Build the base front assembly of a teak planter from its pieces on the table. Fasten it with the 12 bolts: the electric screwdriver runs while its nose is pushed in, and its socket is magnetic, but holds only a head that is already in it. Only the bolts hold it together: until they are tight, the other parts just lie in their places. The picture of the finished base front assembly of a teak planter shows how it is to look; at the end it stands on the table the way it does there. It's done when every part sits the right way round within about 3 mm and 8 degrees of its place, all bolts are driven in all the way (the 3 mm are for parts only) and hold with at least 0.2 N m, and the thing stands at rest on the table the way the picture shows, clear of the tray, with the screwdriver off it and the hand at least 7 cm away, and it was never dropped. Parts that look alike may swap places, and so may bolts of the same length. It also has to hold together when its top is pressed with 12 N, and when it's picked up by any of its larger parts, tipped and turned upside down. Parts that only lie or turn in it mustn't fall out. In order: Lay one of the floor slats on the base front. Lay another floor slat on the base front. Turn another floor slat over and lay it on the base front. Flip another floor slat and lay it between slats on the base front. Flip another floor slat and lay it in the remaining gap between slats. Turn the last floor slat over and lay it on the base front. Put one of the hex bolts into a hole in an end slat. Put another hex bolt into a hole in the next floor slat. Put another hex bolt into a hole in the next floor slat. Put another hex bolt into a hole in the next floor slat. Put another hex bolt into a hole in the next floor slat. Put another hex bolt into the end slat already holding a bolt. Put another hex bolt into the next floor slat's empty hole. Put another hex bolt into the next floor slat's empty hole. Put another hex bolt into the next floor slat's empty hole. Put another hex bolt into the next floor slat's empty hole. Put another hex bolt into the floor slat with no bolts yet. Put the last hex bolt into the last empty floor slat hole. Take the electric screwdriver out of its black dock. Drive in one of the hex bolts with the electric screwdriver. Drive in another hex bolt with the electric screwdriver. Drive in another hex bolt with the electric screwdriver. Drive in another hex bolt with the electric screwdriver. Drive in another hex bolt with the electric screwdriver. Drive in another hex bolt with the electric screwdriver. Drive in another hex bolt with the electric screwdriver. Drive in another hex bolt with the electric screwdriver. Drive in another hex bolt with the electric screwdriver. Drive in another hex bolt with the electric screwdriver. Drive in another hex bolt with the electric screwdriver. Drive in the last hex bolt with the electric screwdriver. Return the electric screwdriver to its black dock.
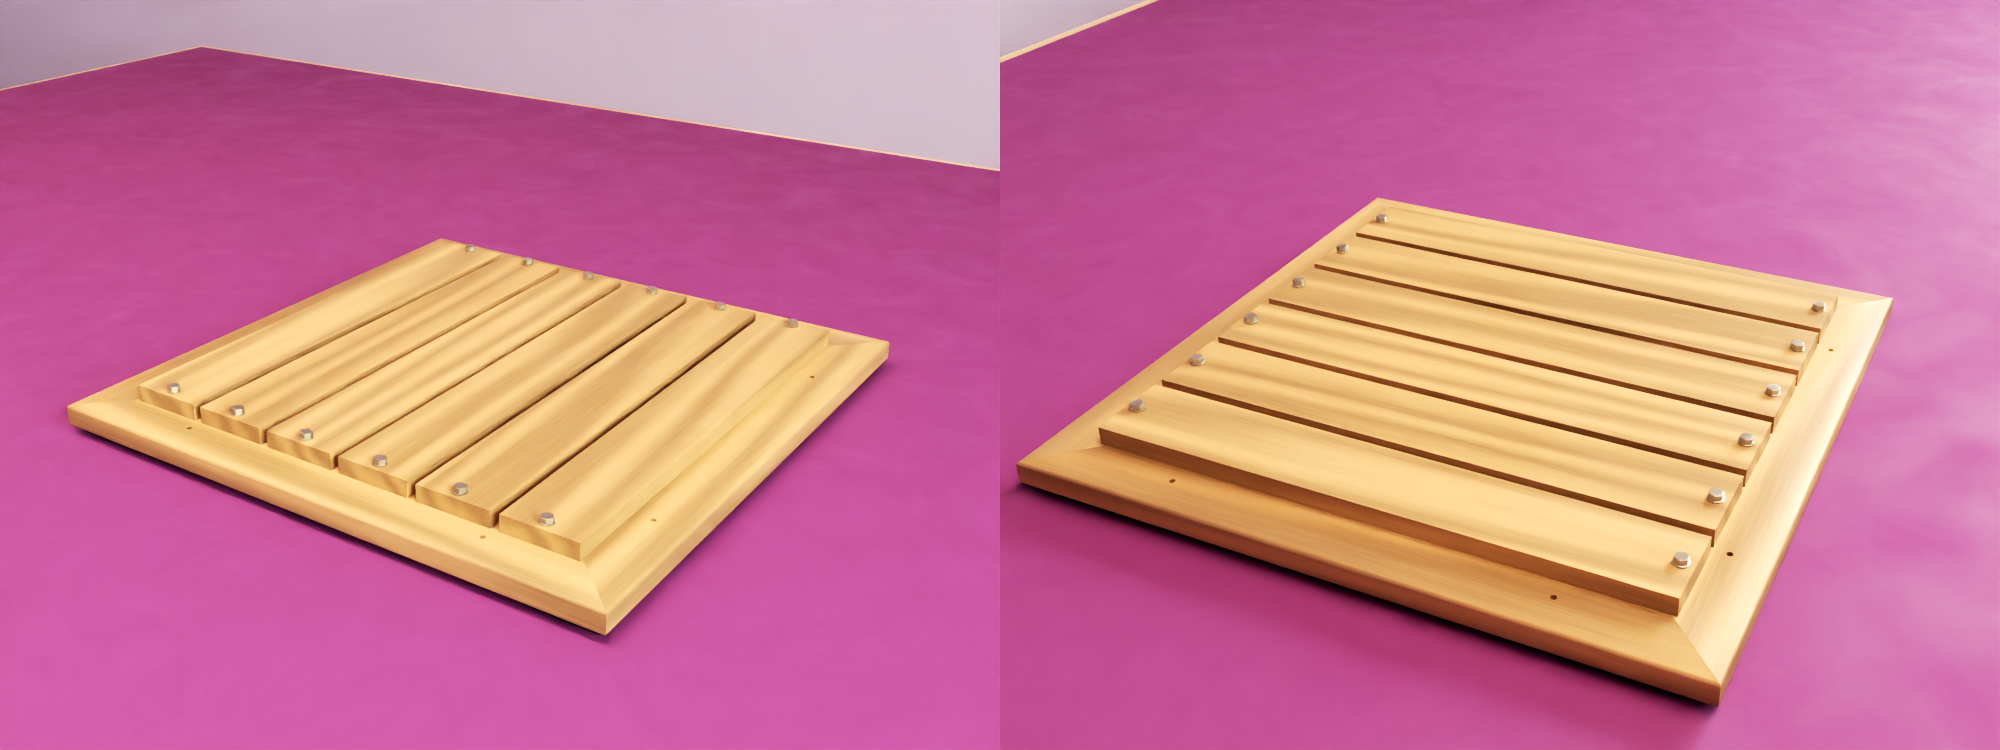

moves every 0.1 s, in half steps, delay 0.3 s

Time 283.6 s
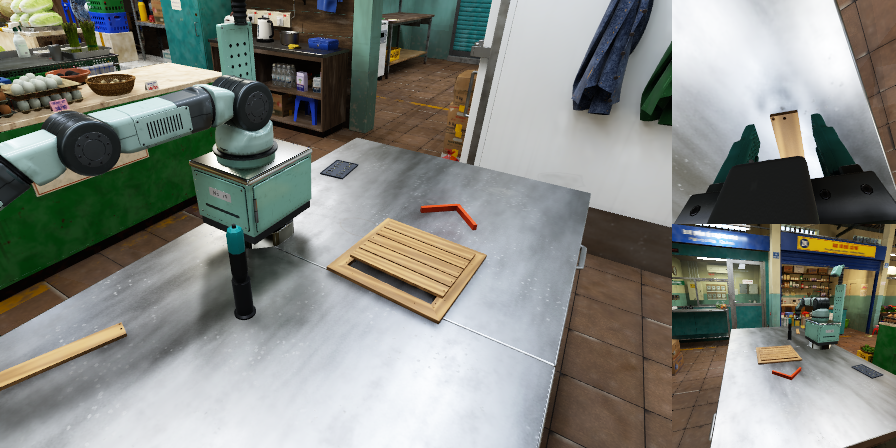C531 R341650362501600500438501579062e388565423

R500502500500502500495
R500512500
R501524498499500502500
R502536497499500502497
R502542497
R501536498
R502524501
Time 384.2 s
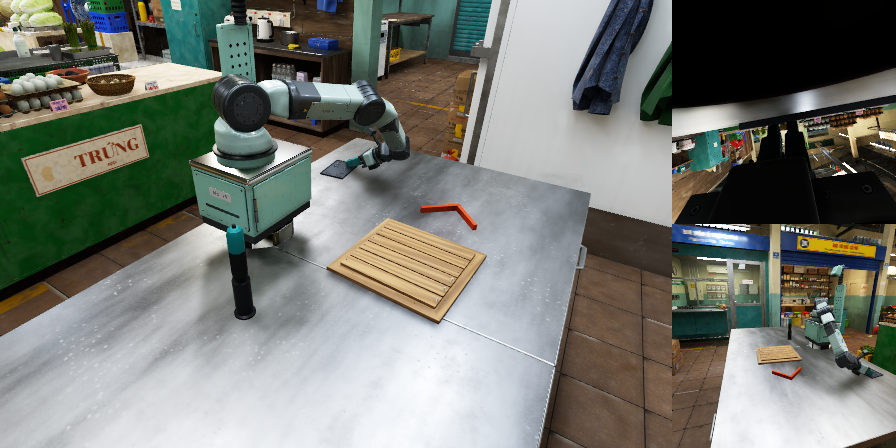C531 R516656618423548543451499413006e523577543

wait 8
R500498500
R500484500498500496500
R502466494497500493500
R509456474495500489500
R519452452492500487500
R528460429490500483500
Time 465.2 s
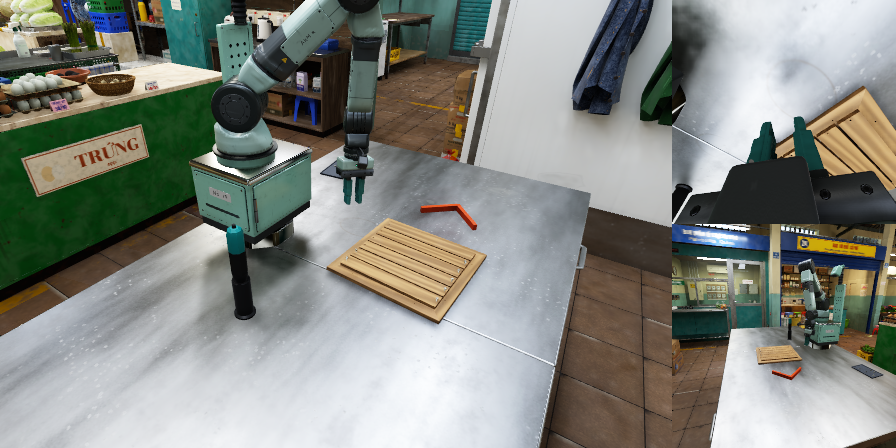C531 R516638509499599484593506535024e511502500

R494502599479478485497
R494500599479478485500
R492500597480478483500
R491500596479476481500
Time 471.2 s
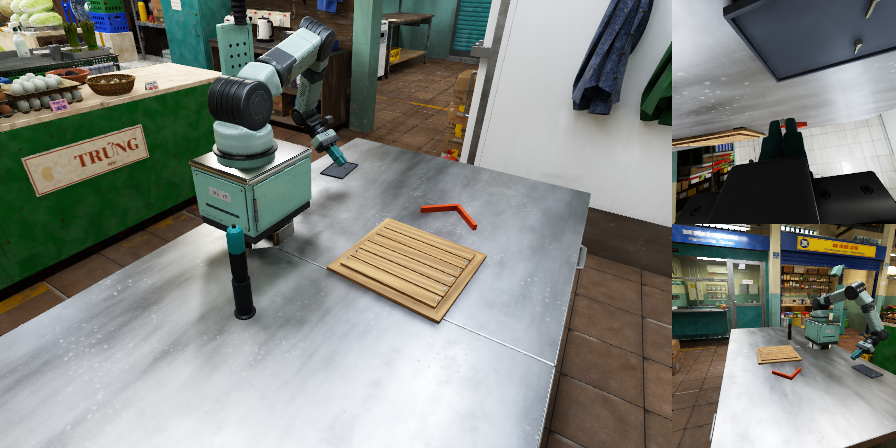C531 R512644587560565454561500579006e486539574

R515488400521522522500
R513490399522522521500
R512494396523524519500
R510498399524522517500
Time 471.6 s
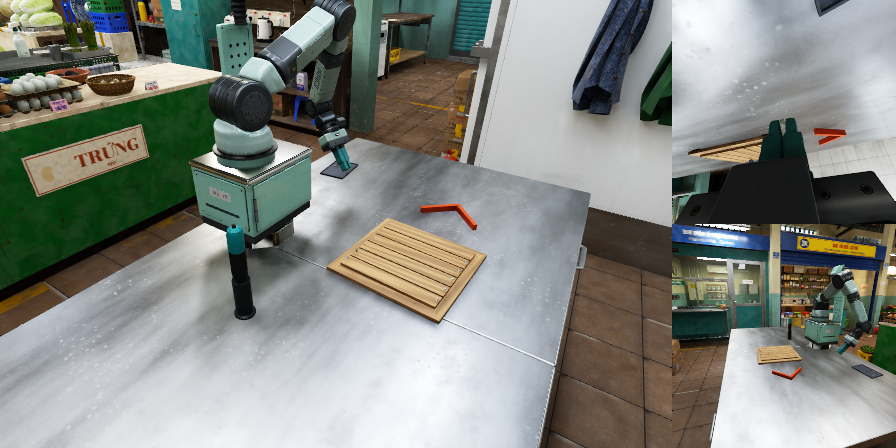C531 R514640566541581457573500569006e499523556

R512496400524522517500e529458390
R513492402524522517500
R514492404524520515500
R512492403525520513500
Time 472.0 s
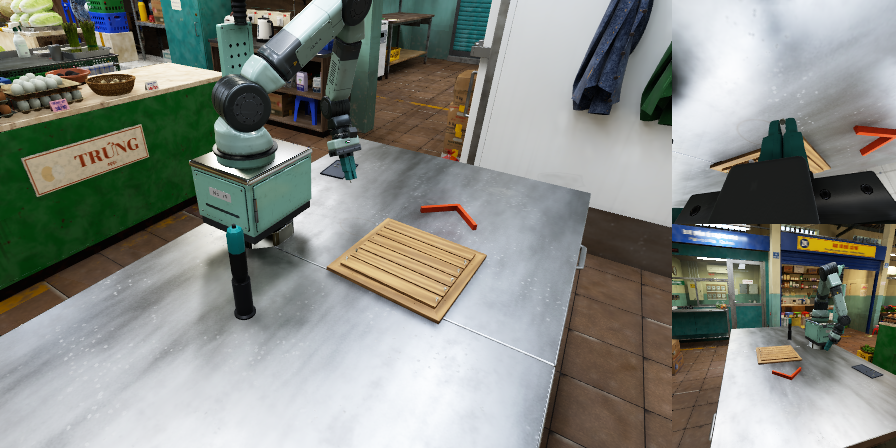C531 R517639547524591466582500557006e507511535

R508496403526522511500
R505500403526522511500
R507502407527520510500
R509502404527520510500
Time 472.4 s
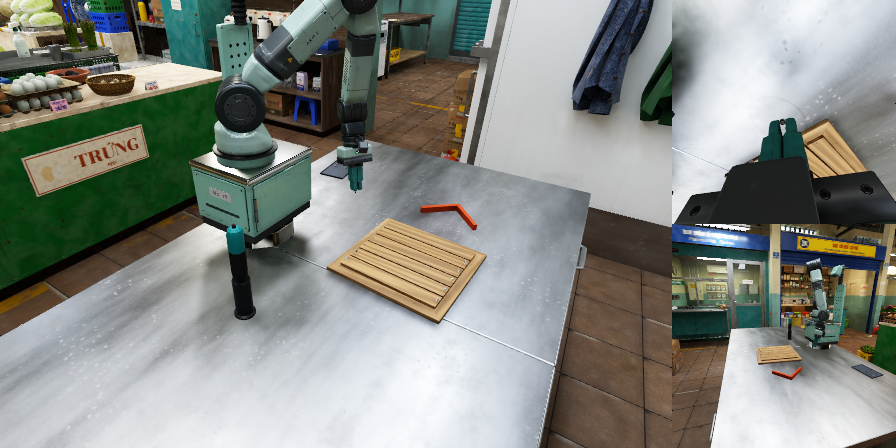C531 R520637523507598484591500541006e510503511

R509506408527520507500e483516351
R506512411525520506500e472528343
R504514415525518506500e458542335
R506512411527520504500e436552332
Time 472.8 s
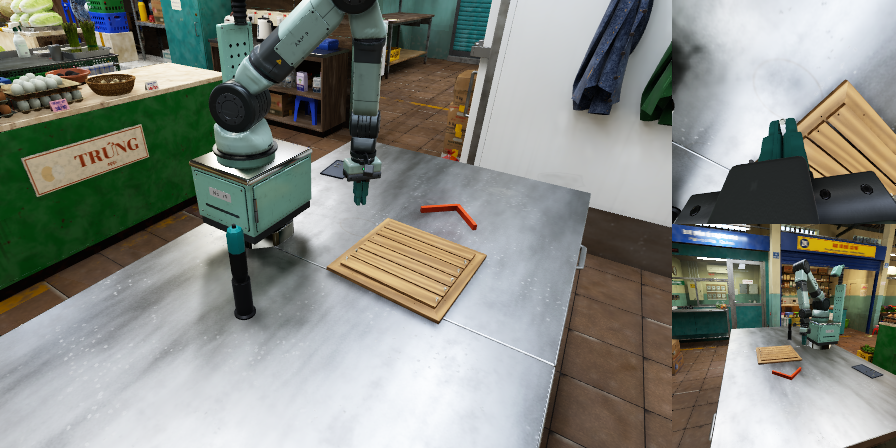C531 R521637502499600504596500526006e509501484

R507514421525518503500
R506516433523516502500e429562376
R504520453517512500500
R502524477513508499500
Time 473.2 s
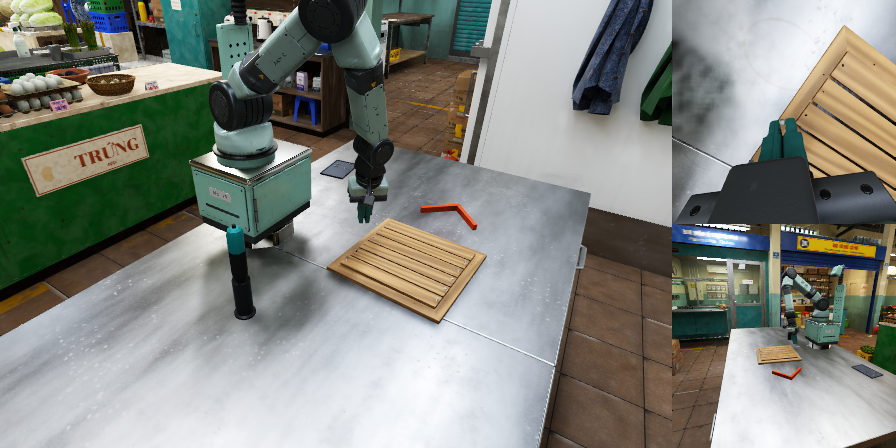C531 R523640483497597524599500511006e500509448

R500518493
R500508497500502500500
hold
hold
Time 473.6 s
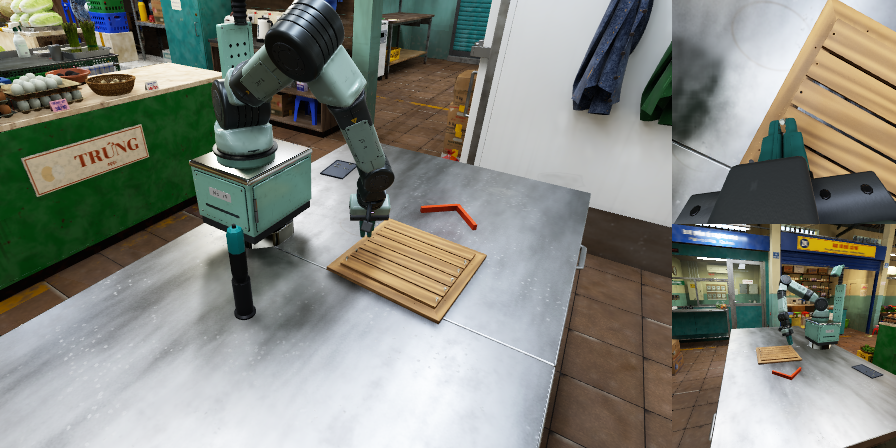C531 R524645475499593536600500503006e488521428

hold
R500500500
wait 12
R501502498502500501500
R502512497
R503518495
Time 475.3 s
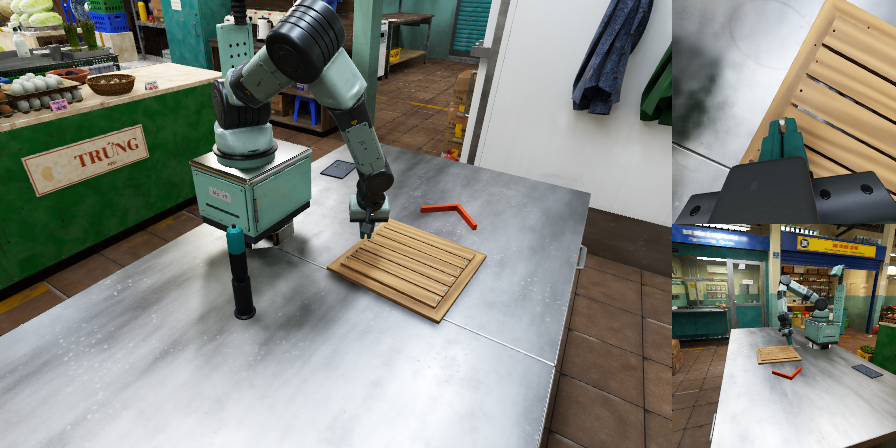C531 R524645475499594535600499503006e489522428

R504520498
R502520501
R500518500
R500512500
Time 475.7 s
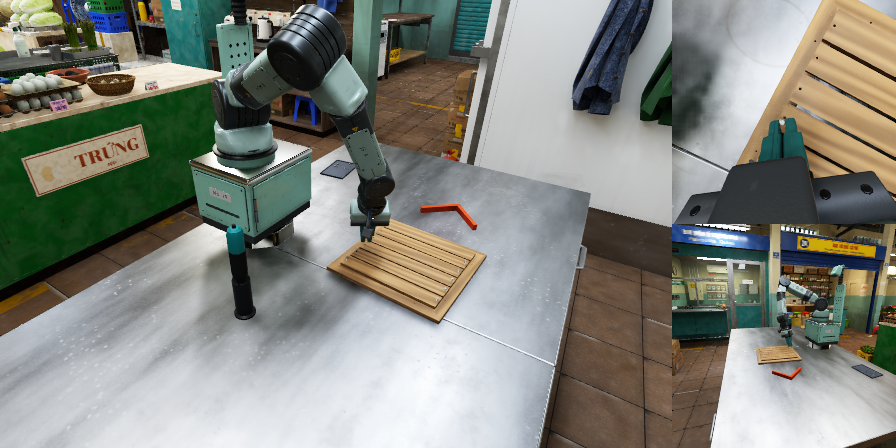C531 R524648474499593536600500503006e489524427

R500508500
hold
R500504500
hold
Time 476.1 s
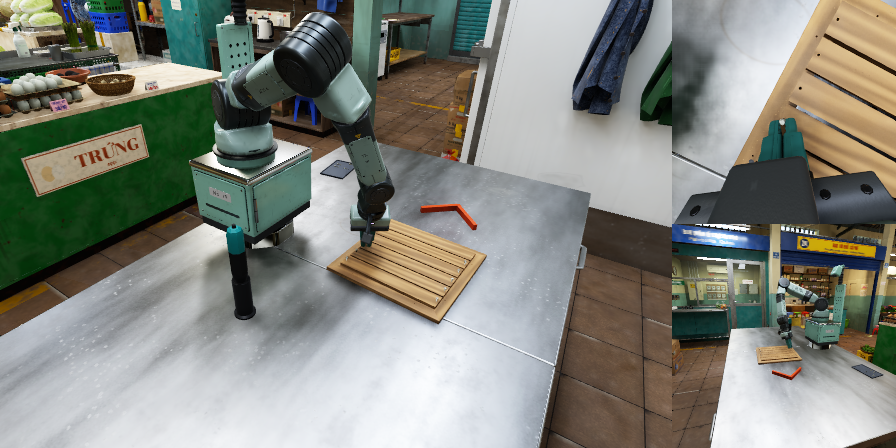C531 R524651474499593536600500503006e492527427

R500504500
hold
R500502500
R500504500
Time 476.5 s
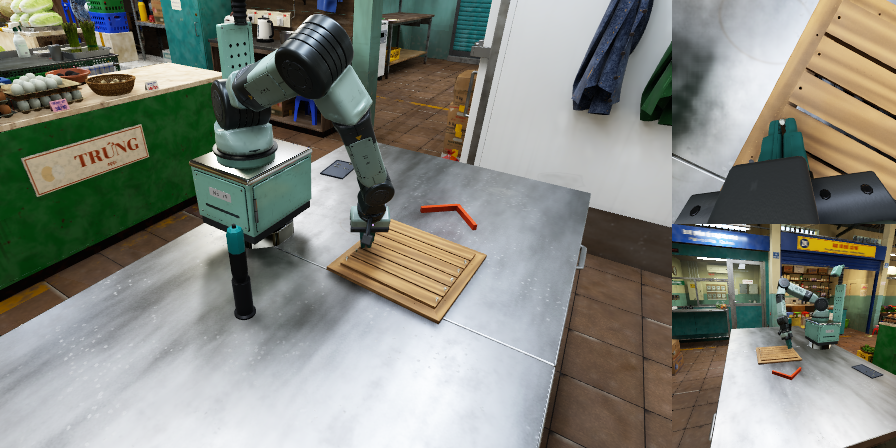C531 R524652474499593536600500503006e492527427

hold
R500502500
R500504500
hold
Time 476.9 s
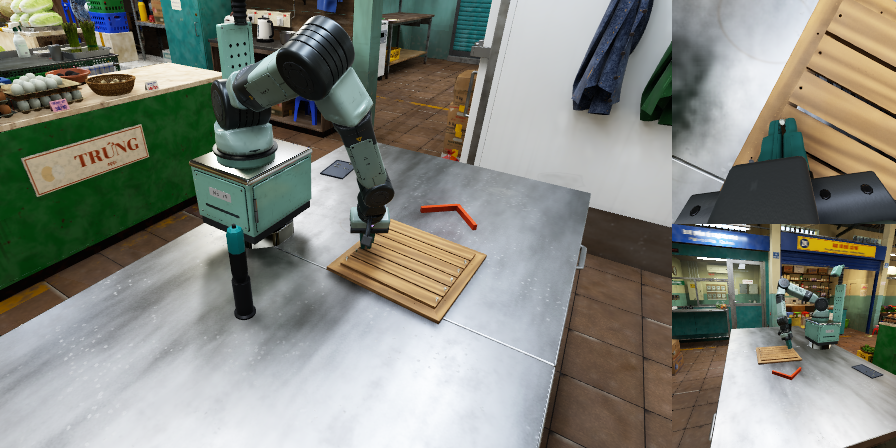C531 R524653474499593536600500503006e493528427

hold
hold
hold
hold
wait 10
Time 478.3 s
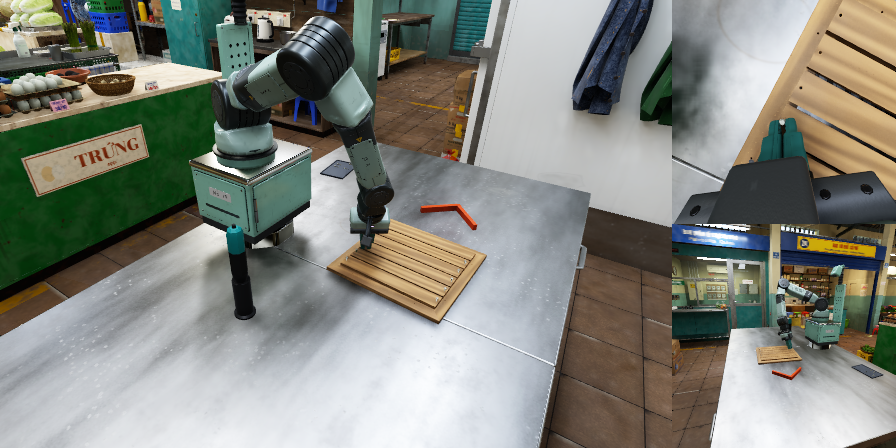C531 R524653474499593536600500503006e493528427

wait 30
R500502500
R501498498500500500515
R500498497500500500504
hold
hold
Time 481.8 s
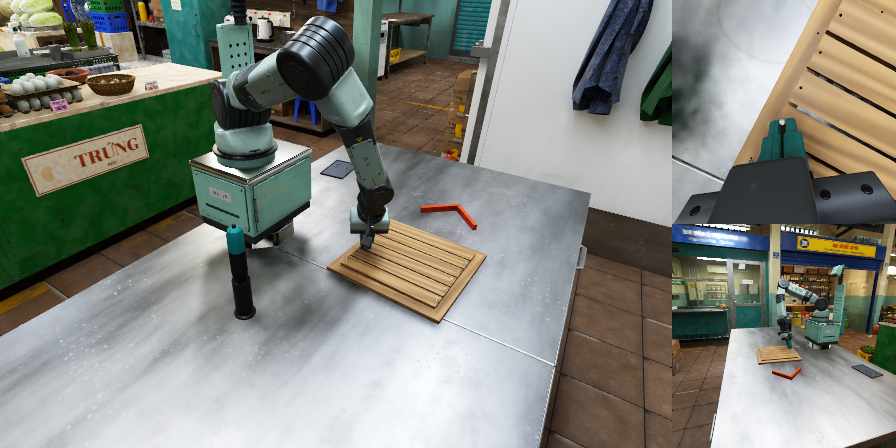C531 R524653474499593536600500503006e493528427

hold
R500496500
R500490500
R500480500497498500500
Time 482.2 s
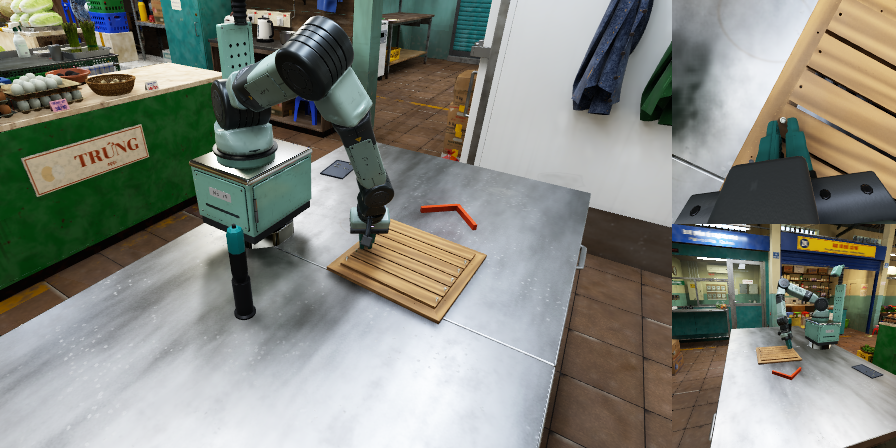C531 R524653474499593536600500503010e492528427

R500470500493496500503
R500466514488492499500
R497464535484486498506
R497470557480482498500
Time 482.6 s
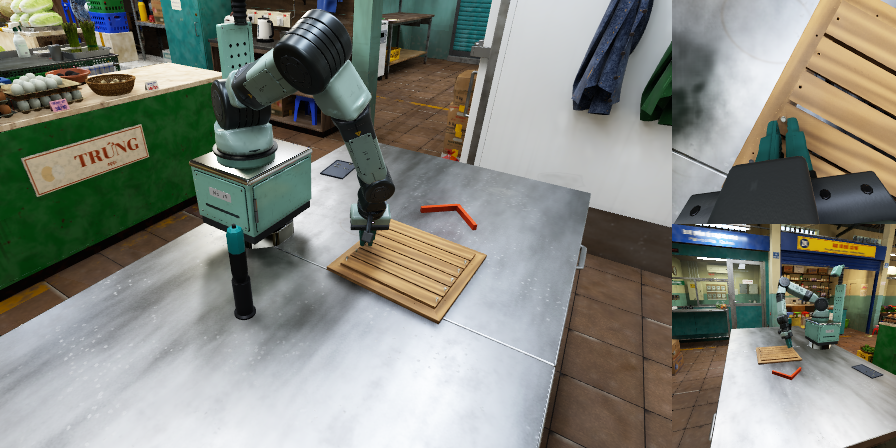C531 R524650474499594534600500504010e492526427

R499478578475480497504e572438647
R498484589475480497500e568448666
R495488590476480495500e550460668
R494488591475480494503e531472660
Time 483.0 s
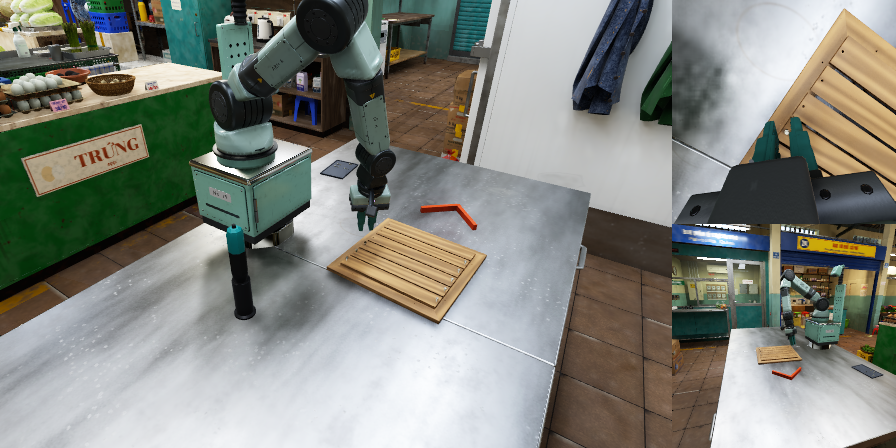C531 R524642483497598521599500515021e499512444

R493488596473480493500e517482642
R491492602474478491500
R494496599475478490500
R494500599476480488500
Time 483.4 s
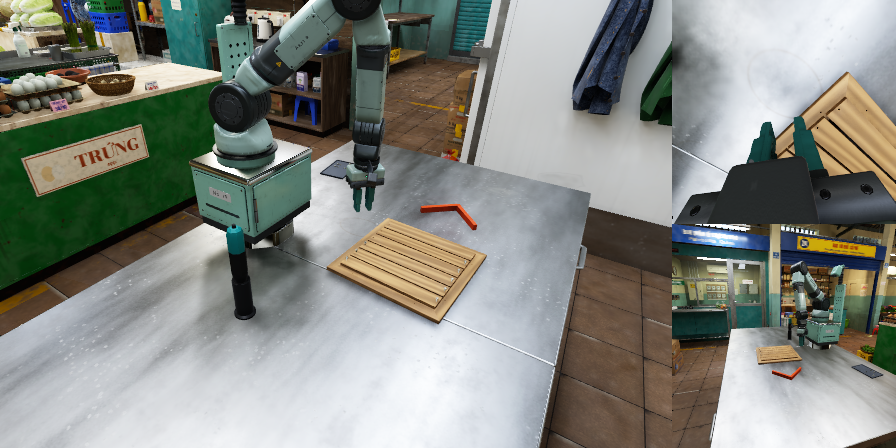C531 R523640503499600501595500531024e511503480

R489500598476480488500
R490502601476478488504
R494502601478478487500
R498504596478480487497
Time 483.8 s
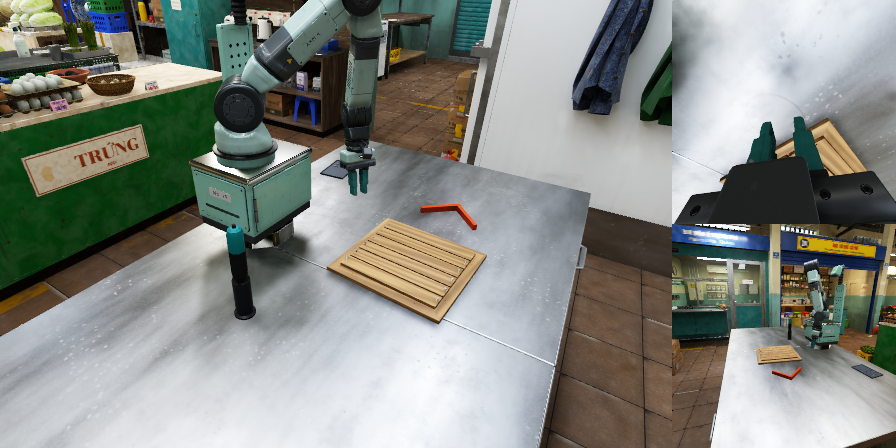C531 R521639525509598483589500545024e512503507

R499504598477478484500
R496502595478478482500
R493498593480478483500
R492498590481478482500
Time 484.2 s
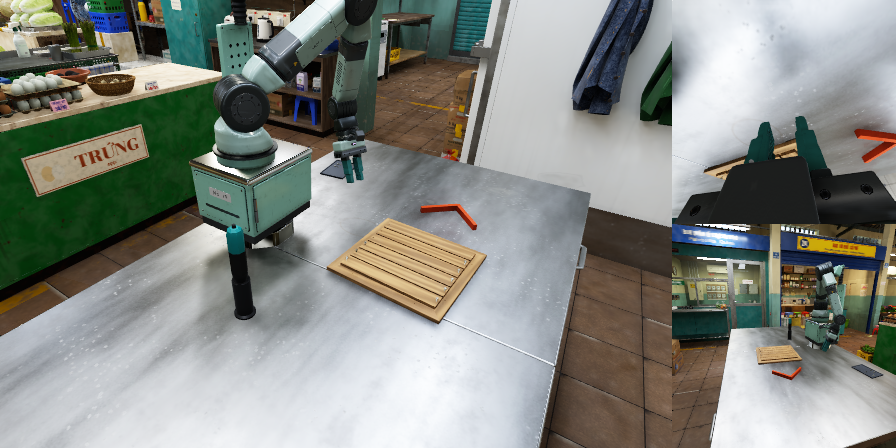C531 R520639547522592469581500559025e510510529

R491502596481478479500
R493506596482478480500
R495508600483478478500
R496510603483478478500
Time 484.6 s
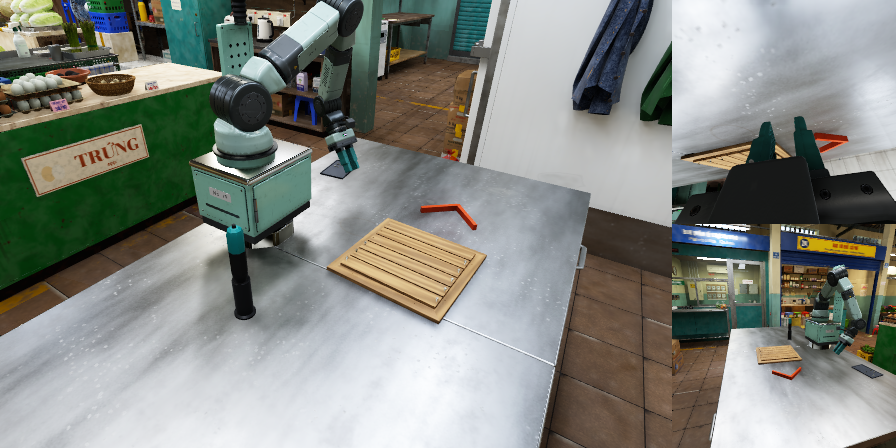C531 R518639568541582461569500572025e503519549

R494516599485478477500
R492518597486476475500
R490518593487476476500
R491518582489478477500
